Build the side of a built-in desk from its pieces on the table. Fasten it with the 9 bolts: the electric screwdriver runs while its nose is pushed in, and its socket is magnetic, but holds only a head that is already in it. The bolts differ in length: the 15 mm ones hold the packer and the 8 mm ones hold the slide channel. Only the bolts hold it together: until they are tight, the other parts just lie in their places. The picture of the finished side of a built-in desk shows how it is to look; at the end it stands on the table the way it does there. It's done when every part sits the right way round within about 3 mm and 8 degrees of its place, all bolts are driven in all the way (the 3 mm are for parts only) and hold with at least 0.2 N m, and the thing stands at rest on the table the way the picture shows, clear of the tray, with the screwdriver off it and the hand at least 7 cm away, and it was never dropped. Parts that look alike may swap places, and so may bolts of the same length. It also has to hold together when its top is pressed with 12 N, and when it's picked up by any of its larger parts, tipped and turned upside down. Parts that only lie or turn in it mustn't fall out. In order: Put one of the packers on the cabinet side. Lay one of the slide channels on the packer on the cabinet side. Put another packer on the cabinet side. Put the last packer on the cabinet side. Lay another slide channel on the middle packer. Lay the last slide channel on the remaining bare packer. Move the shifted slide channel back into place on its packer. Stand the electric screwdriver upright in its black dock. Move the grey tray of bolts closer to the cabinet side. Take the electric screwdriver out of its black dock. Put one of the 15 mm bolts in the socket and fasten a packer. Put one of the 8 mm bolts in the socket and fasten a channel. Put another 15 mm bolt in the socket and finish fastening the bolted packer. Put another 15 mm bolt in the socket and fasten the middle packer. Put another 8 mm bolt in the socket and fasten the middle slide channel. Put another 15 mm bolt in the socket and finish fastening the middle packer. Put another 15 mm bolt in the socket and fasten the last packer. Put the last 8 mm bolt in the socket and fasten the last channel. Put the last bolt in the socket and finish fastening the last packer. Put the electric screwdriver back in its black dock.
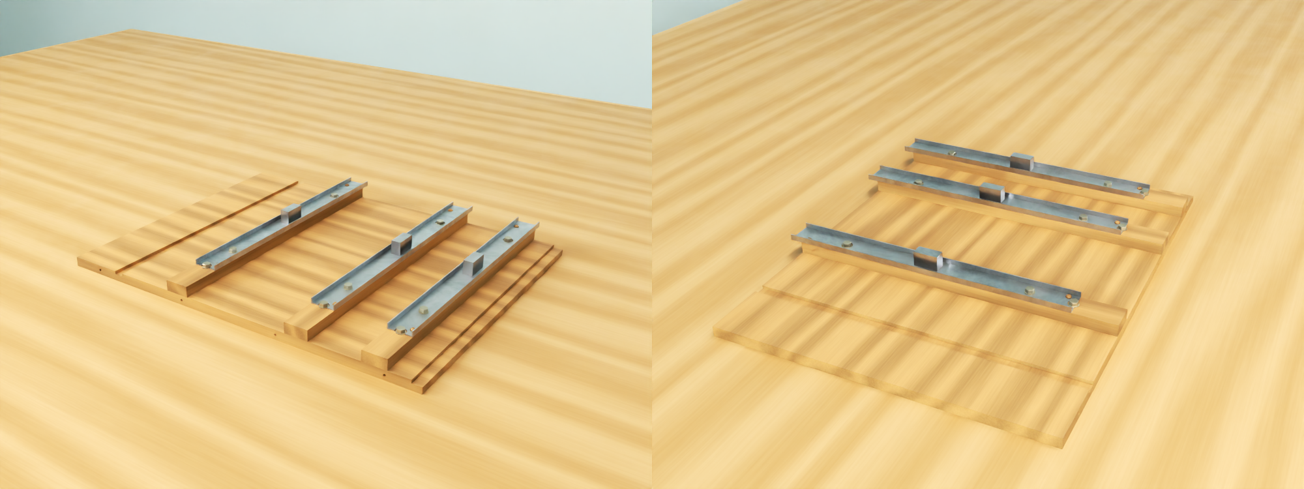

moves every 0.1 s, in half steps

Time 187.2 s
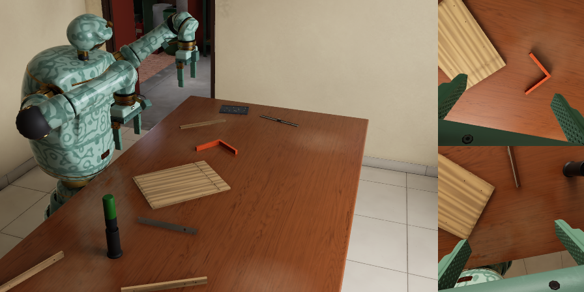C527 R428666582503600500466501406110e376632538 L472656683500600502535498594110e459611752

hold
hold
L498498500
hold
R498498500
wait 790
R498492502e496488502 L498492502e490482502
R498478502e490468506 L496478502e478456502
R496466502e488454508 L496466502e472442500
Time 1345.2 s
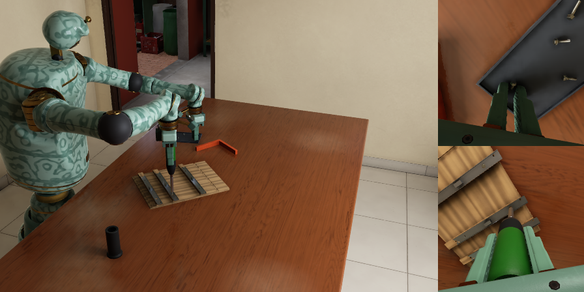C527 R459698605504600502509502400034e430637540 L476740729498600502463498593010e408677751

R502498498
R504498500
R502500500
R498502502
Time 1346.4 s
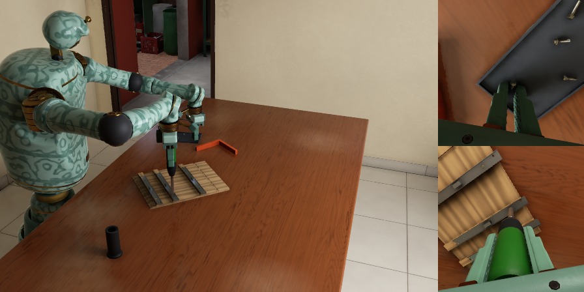C527 R459700605504600502509502400034e430638541 L476740729498600502463498593010e408677751

hold
hold
hold
hold
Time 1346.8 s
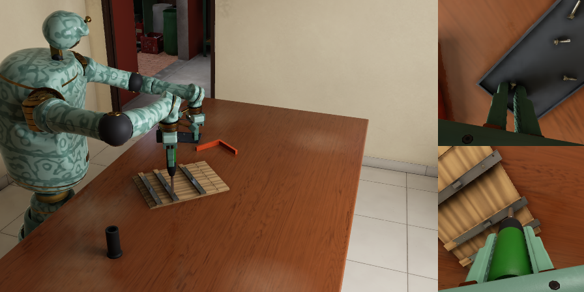C527 R459700605504600502509502400034e430638541 L476740729498600502463498593010e408677751

hold
R498498500
R498500500
R498502500
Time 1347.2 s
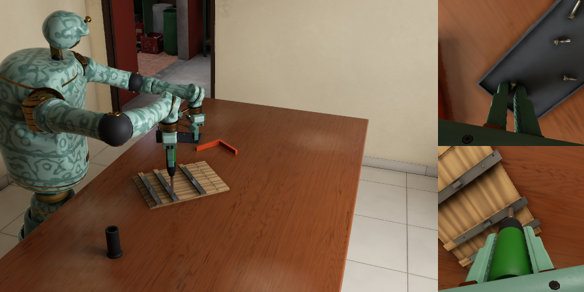C527 R459700605504600502509502400034e430638541 L476740729498600502462498593010e408677751

R498502500
L500500500
hold
hold
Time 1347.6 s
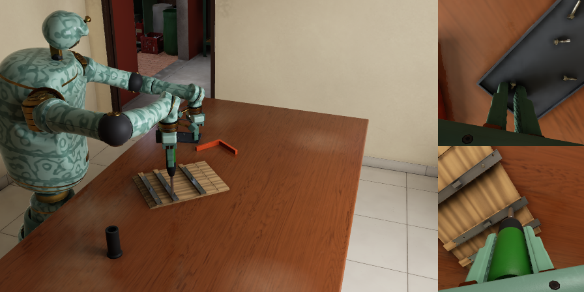C527 R459700605504600502509502400034e430638541 L476740729498600502462498593010e408677751

hold
hold
hold
hold
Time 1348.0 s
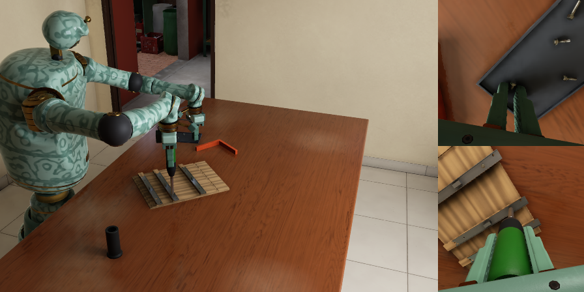C527 R459700605504600502509502400034e430638541 L476740729498600502462498593010e408677751

hold
hold
hold
hold
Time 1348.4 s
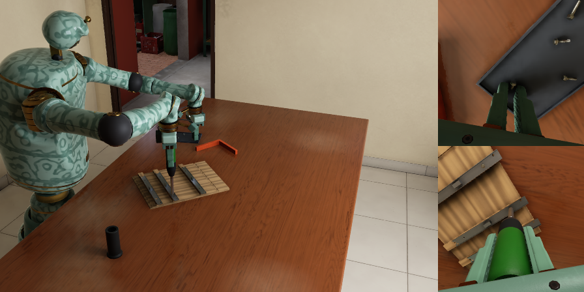C527 R459700605504600502509502400034e430638541 L476740729498600502462498593010e408677751

hold
hold
hold
hold
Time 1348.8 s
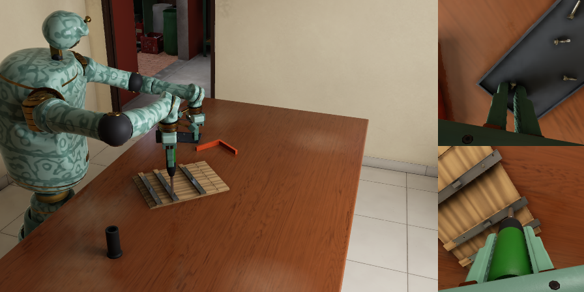C527 R459700605504600502509502400034e430638541 L476740729498600502462498593010e408677751

hold
hold
hold
hold
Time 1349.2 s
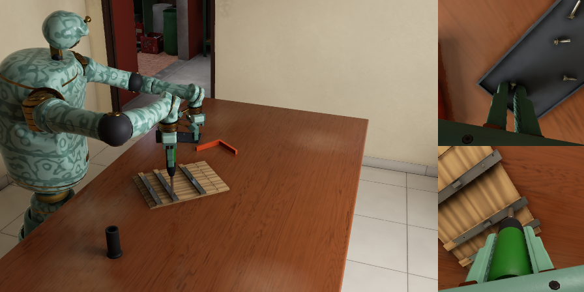C527 R459700605504600502509502400034e430638541 L476740729498600502462498593010e408677751

hold
hold
hold
hold
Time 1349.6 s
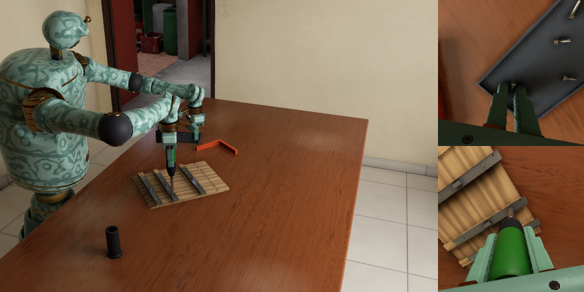C527 R459700605504600502509502400034e430638541 L476740729498600502462498593010e408677751

hold
hold
hold
hold
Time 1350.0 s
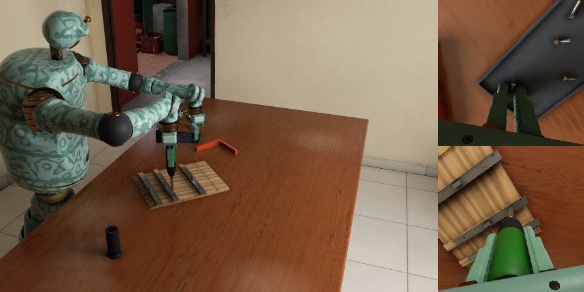C527 R459700605504600502509502400034e430638540 L476740729498600502462498593010e408677751

hold
hold
hold
hold
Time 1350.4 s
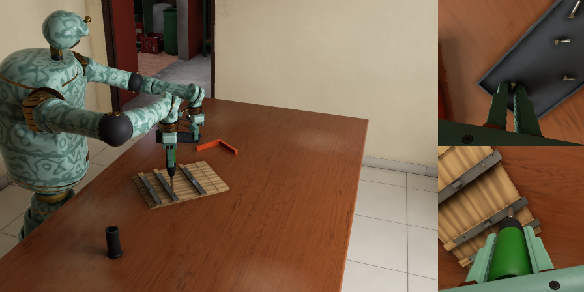C527 R459700605504600502509502400034e430638540 L476740729498600502462498593010e408677751

hold
hold
hold
hold
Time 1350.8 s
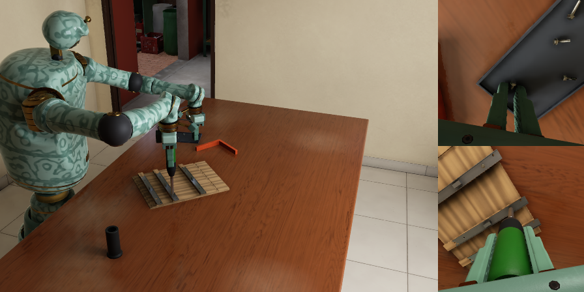C527 R459700605504600502509502400034e430638540 L476740729498600502462498593010e408677751

hold
hold
hold
hold
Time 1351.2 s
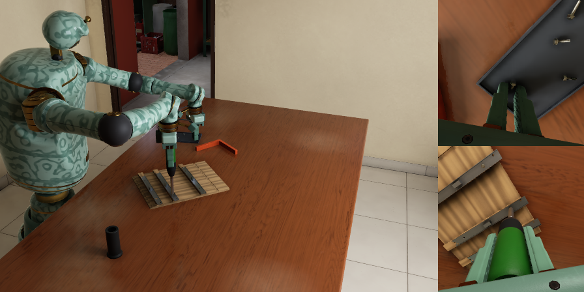C527 R459700605504600502509502400034e430638540 L476740729498600502462498593010e408677751

hold
hold
hold
hold
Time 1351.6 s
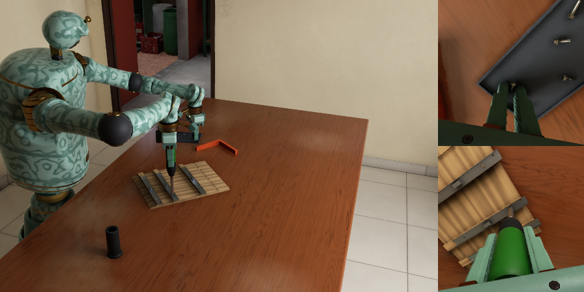C527 R459700605504600502509502400034e430638540 L476740729498600502462498593010e408677751

hold
hold
hold
hold
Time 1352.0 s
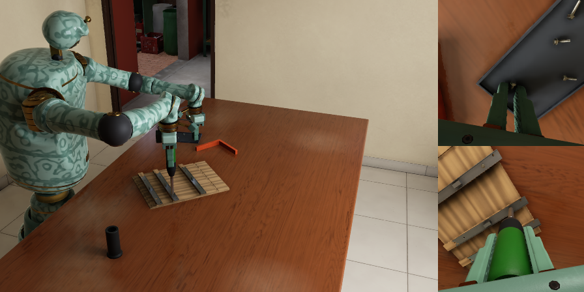C527 R459700605504600502509502400034e430638540 L476740729498600502462498593010e408677751

hold
hold
hold
hold
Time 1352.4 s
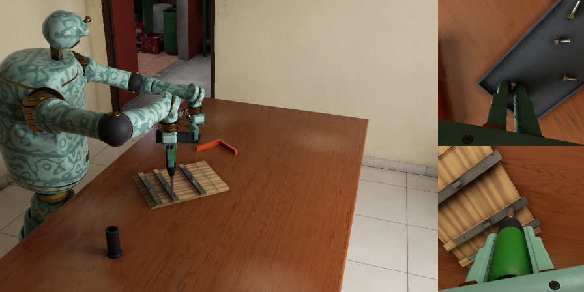C527 R459700605504600502509502400034e430638540 L476740729498600502462498593010e408677751

hold
hold
hold
R500504500
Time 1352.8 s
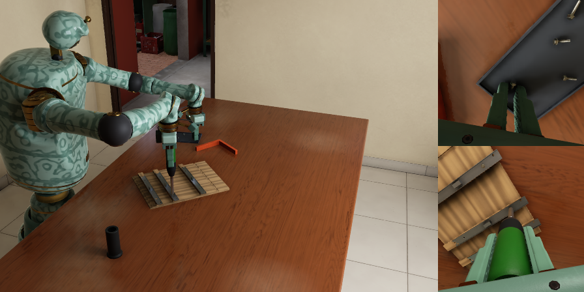C527 R459700605504600502509502400034e430638540 L476740729498600502462498593010e408677751

hold
R500504500
R498506500
hold
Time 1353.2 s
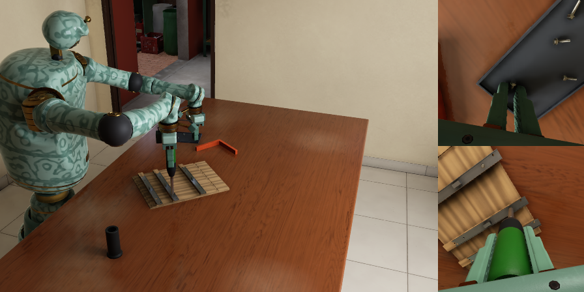C527 R459700605504600502509502400034e430638541 L476740729498600502462498593010e408677751

hold
R500504500
hold
R500506500
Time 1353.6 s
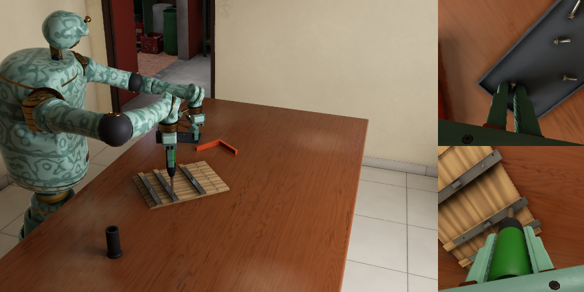C527 R459700605504600502509502400034e430638541 L476740729498600502462498593010e408677751

hold
hold
hold
hold
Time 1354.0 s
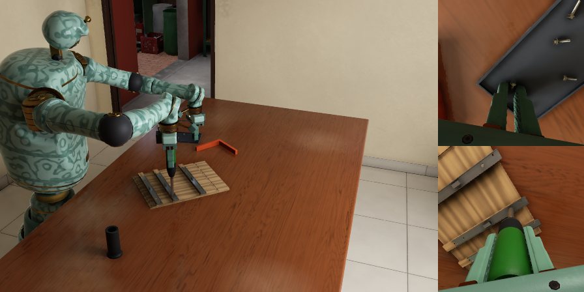C527 R459700605504600502509502400034e430638541 L476740729498600502462498593010e408677751

hold
R498506500
hold
hold
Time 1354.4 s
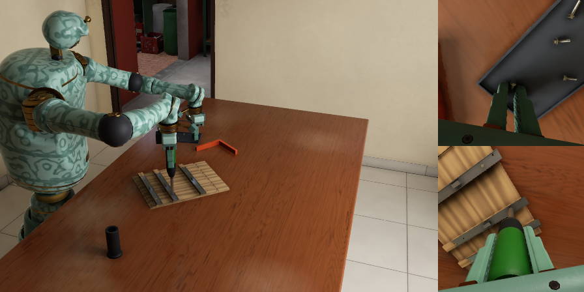C527 R459701605504600502509501400034e430638541 L476740729498600502462498593010e408677751

hold
hold
R500506500
hold
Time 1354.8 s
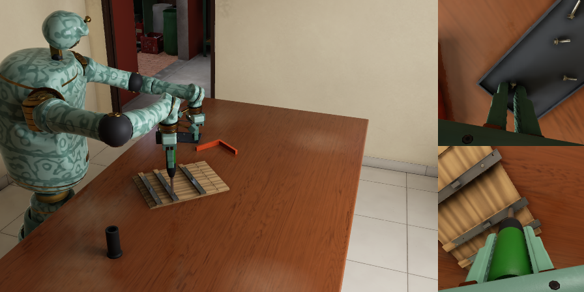C527 R459701605504600502509501400034e430638541 L476740729498600502462498593010e408677751

hold
hold
hold
hold
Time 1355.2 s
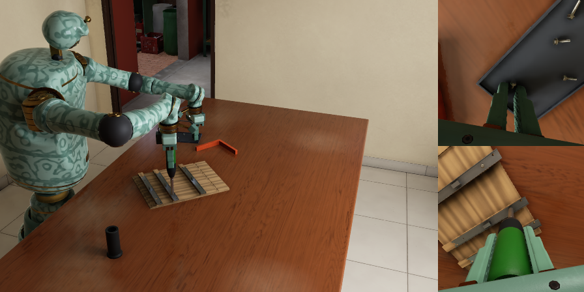C527 R459701605504600502509501400034e430638541 L476740729498600502462498593010e408677751

R500506500
hold
hold
hold
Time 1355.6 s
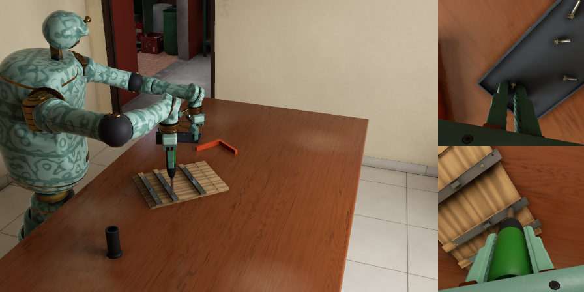C527 R459701605504600502509502400034e430638541 L476740729498600502462498593010e408677751

R498506500
hold
hold
hold
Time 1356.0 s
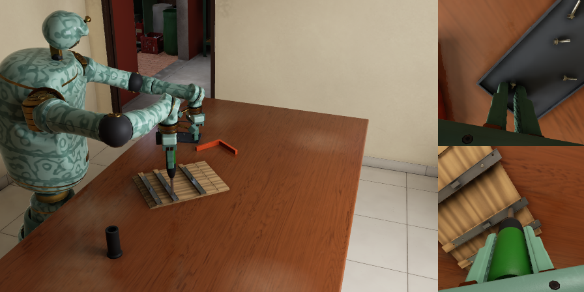C527 R459701605504600502509501400034e430639541 L476740729498600502462498593010e408677751

hold
R500506500
hold
hold
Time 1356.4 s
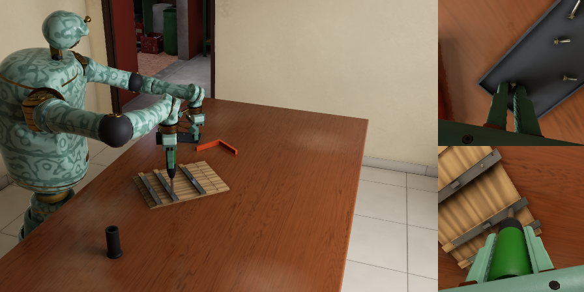C527 R459701605504600502509501400034e430639541 L476740729498600502462498593010e408677751

hold
hold
R500506500
hold
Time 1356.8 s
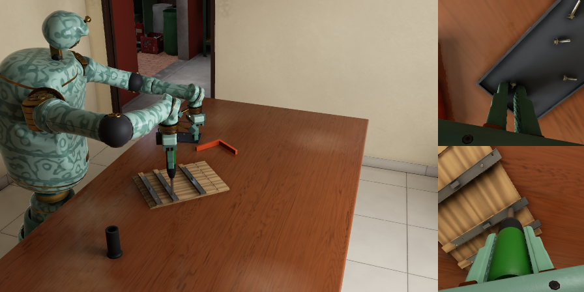C527 R459702605504600502509501400034e430639541 L476740729498600502462498593010e408677751

hold
R498506500
hold
hold
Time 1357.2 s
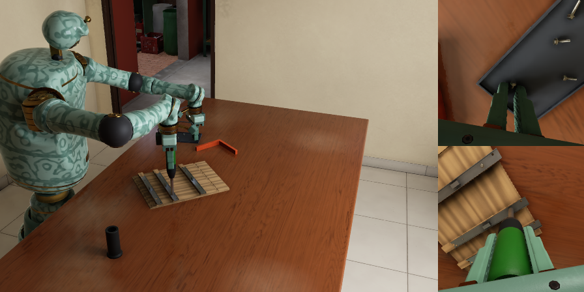C527 R459702605504600502510501400034e430639541 L476740729498600502462498593010e408677751

hold
R500506500
hold
hold
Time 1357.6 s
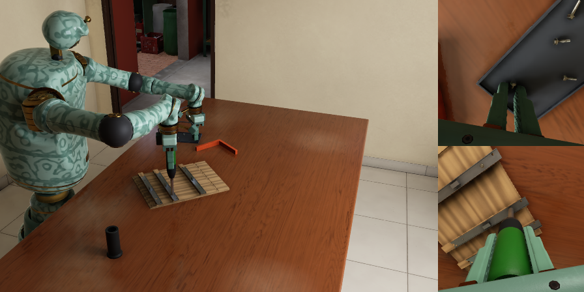C527 R459702605504600502509501400034e430639541 L476740729498600502462498593010e408677751

R500502500
R500498500
hold
R498504500
